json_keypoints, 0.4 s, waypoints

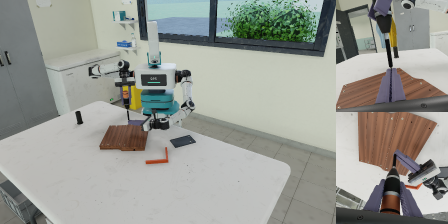R 532 -109 255, 52 13 -84, -25 97 -1, 36. L 526 -103 109, -26 -96 -11, -97 26 0, 2. Base. Camera 1914 384 875, -89 -14 -44, -14 99 -4
{"right": {"points": [469.4, -124.8, 355.9, 539.5, -136.2, 255.2, 525.2, -81.8, 254.8]}, "left": {"points": [556.8, 12.5, 121.8, 515.1, -99.9, 109.2, 536.1, -105.6, 109.2]}, "base": [0.0, 0.0, 0.000]}

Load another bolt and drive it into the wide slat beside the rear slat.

{"right": {"points": [468.6, -124.2, 345.9, 534.0, -118.1, 245.0, 529.0, -98.8, 244.9]}, "left": {"points": [556.5, 12.4, 122.8, 515.6, -100.2, 110.5, 534.9, -105.4, 110.5]}}
